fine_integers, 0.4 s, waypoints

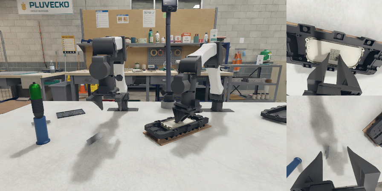R 400 -294 118, -4 -1 -100, 6 100 -1, 75. L 351 0 47, 1 0 -100, -57 82 0, 27. Camera 1019 -143 312, -97 -3 -22, -3 100 0
40004,-29381,11783,-956,-30972,167,7500,35111,34,4715,-9390,29926,-47,2651

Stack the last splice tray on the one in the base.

40012,-29350,11777,-943,-30975,163,7500,35073,67,4391,-9407,29922,60,2469
